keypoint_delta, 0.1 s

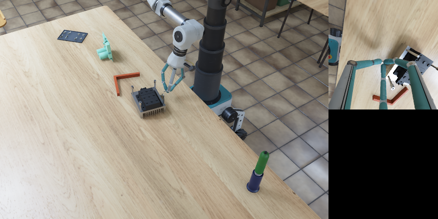R 32 1088 1180, -21 97 -8, -90 -23 -37, 6, tips 0 -11 199, 7 4 198, -7 4 199. Base. Camera 1141, 1 72 69, 100 -1 0

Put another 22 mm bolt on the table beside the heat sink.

R490523496494498497504500501t500503499i497497498m502499500
